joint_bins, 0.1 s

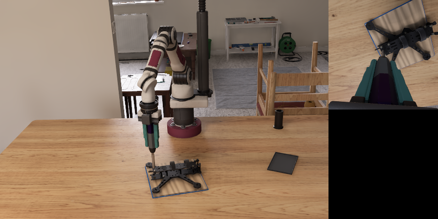R joints 13 34 86 -19 70 -17, 439 -101 161, 0 0 -100, 26 97 0, 28. Camera 1703 94 830, -92 -10 -38, -9 99 -6

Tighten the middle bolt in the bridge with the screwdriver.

128 128 128 128 128 128 0
